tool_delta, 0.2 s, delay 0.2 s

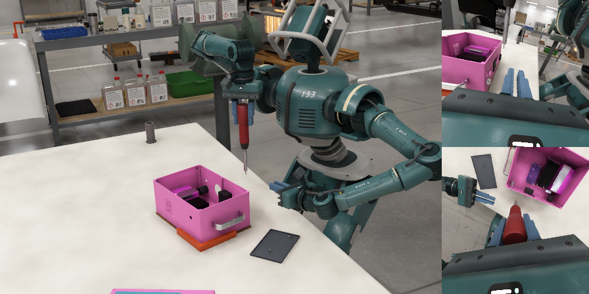R 44 502 1443, 0 100 -2, -94 1 35, 34. L 131 697 1389, -57 9 81, 82 1 57, 9. Base. Camera 833, -2 38 93, 100 5 0

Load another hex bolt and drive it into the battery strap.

R487593501500500500466 L500500500500500500501 B500500500
